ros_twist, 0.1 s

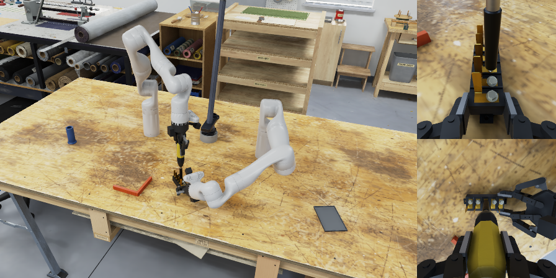R 440 6 204, 0 1 -100, 69 72 1, 31. L 480 40 24, -59 -61 -52, -72 70 0, 36. Camera 1671 512 1078, -81 -25 -53, -31 95 3

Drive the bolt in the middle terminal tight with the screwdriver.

right_twist: {linear: {x: 0.001, y: -0.001, z: -0.008}, angular: {x: 0.00, y: 0.00, z: 0.00}}
right_gripper: {position: 0.000}
left_twist: {linear: {x: 0.000, y: 0.000, z: 0.000}, angular: {x: 0.00, y: 0.00, z: 0.00}}
left_gripper: {position: 0.027}
